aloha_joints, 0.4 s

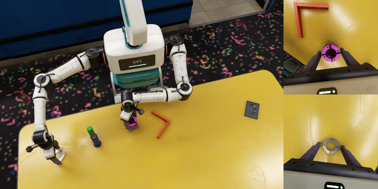R joints 94 68 -105 69 -84 80 -97, 482 -538 16, 0 0 -100, -99 -14 0, 90. L joints 84 -2 -85 91 84 -96 -31, 366 -87 56, 0 0 -100, 83 -55 0, 83. Torso joints 254. Base. Camera 1045 -69 1379, -54 5 -84, 16 99 -5
[1.464, -0.028, -1.475, 1.592, 1.464, -1.669, -0.545, 0.65, 1.647, 1.182, -1.834, 1.203, -1.471, 1.404, -1.699, 0.70, 0.254, 0.000, 0.000, 0.000]

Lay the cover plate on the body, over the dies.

[1.464, -0.028, -1.475, 1.591, 1.464, -1.669, -0.545, 0.65, 1.639, 1.181, -1.835, 1.202, -1.470, 1.394, -1.700, 0.70, 0.254, 0.000, 0.000, 0.000]
